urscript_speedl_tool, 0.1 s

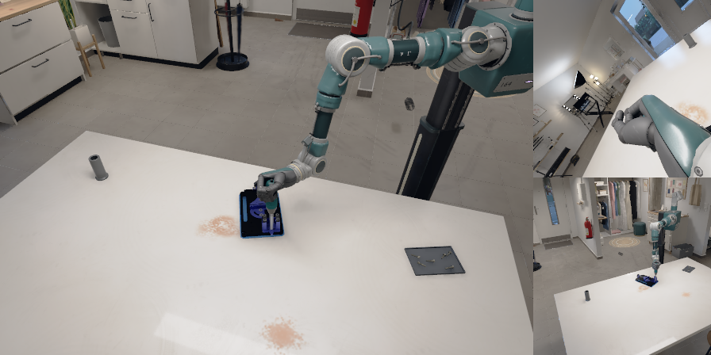R -5 672 659, -21 8 -97, -98 -1 21, 0, tips 35 65 102, 20 40 66, 6 37 68, -9 30 66, -21 28 65. Base. Camera 886, 0 66 75, 100 0 0

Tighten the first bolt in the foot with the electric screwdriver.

speedl(in_tool([0.000, 0.000, 0.000, 0.00, 0.00, 0.00]), a=5)
rq_move(255)
set_thumb([0.000, 0.000, 0.000])
set_index([0.000, 0.000, 0.000])
set_middle([0.000, 0.000, 0.000])
set_ring([0.000, 0.000, 0.000])
set_little([0.000, 0.000, 0.000])
set_base([0.000, 0.000, 0.00])
